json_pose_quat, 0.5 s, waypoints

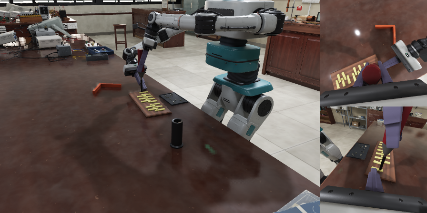R 489 -162 28, -4 82 -57, 100 6 0, 0. L 521 -140 148, 32 -11 -94, -34 -94 0, 33. Base. Camera 973 1037 489, -40 -82 -40, -90 44 0
{"right": {"position": [0.489, -0.162, 0.028], "rotation": [0.336, -0.608, -0.644, -0.320], "gripper": 0.000}, "left": {"position": [0.521, -0.140, 0.148], "rotation": [0.028, 0.970, -0.172, 0.170], "gripper": 0.033}, "base": [0.000, 0.000, 0.000]}

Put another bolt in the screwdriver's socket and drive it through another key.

{"right": {"position": [0.487, -0.163, 0.043], "rotation": [0.319, -0.620, -0.648, -0.306]}, "left": {"position": [0.509, -0.089, 0.192], "rotation": [0.055, 0.973, -0.139, 0.175], "gripper": 0.000}, "base": [0.000, 0.000, -0.001]}
